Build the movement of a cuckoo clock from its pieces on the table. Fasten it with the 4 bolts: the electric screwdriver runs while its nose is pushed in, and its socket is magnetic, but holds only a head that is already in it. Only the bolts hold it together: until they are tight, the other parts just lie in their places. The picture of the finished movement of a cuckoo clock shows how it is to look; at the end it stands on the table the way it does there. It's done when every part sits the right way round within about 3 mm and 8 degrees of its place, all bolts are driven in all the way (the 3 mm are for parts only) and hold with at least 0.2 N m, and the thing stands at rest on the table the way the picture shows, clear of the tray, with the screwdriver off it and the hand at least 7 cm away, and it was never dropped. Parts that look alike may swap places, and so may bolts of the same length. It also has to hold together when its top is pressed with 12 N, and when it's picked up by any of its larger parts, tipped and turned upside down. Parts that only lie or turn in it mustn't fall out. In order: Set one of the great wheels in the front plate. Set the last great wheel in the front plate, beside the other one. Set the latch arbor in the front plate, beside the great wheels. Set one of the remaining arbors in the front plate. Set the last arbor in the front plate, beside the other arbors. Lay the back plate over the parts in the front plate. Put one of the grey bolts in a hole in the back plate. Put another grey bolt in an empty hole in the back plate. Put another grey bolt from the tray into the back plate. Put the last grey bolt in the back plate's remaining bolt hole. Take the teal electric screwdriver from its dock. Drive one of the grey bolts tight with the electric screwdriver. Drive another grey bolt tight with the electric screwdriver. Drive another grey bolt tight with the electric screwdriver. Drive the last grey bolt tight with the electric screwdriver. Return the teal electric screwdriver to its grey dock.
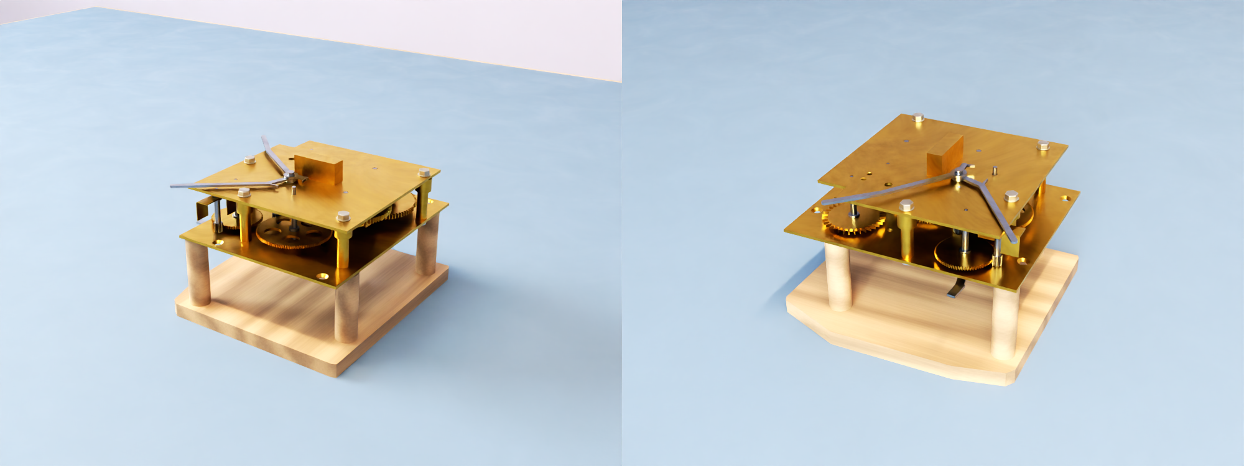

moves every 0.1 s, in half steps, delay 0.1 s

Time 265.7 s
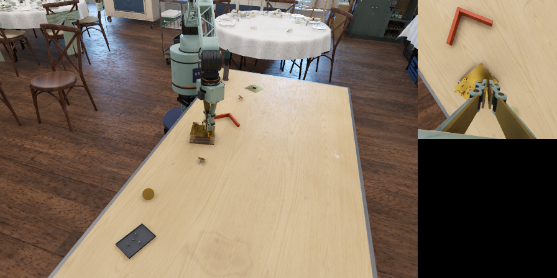C536 R505694540501600501555500416019e490555645

hold
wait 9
R500498500
R500496500
hold
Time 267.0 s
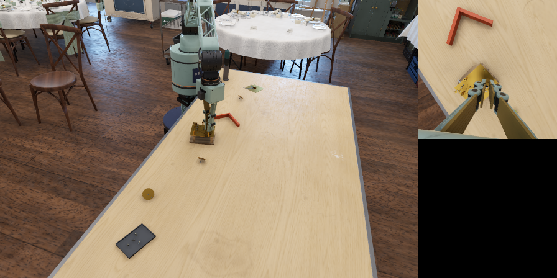C536 R505693540501600501555500416010e490555645

hold
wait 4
R503494503498500501504
R512478508495500507500
R526466515492500512500
